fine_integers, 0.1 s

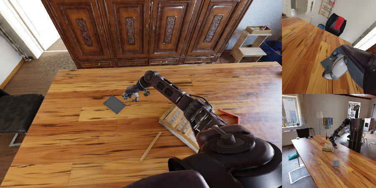R 507 -136 186, -16 20 -97, 59 80 7, 12, tips 14 22 90, 14 57 92, 5 37 62, -8 34 55, -18 33 50. Base. Head -24 53. Camera 119 -33 781, 55 -24 -80, -41 -91 0
50689,-13624,18631,-9046,-27746,-2051,1211,1403,2212,9025,1422,5708,9159,539,3658,6242,-836,3407,5518,-1765,3281,4970,0,0,0,-4190,9263

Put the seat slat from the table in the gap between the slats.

50276,-12883,18373,-8479,-28069,-1847,1208,1394,2178,9022,1419,5711,9162,535,3662,6256,-835,3385,5445,-1732,3280,4935,4,8,2,-4188,9263
